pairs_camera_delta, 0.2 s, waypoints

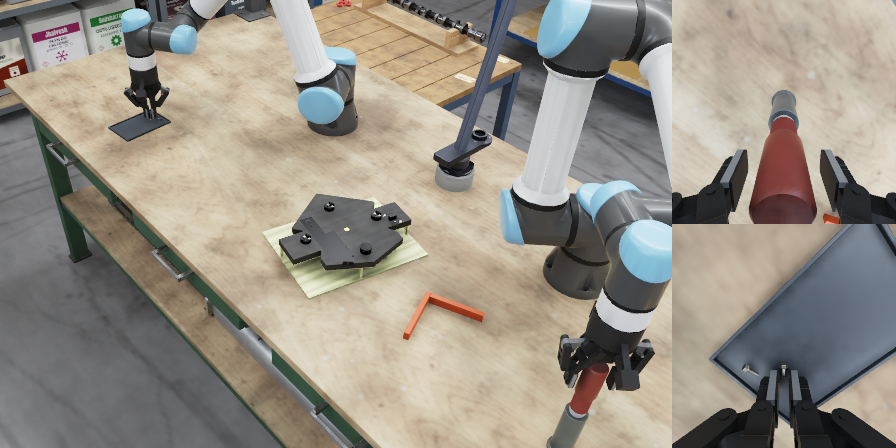R -541 -330 1966, -4 75 66, -100 2 -9, 8. L 408 243 1073, -4 76 64, -100 -6 0, 59. Camera 1063, 4 -77 -64

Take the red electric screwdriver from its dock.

R: position x=+0 y=+0 z=+0 grip=+1 | L: position x=+0 y=+0 z=+0
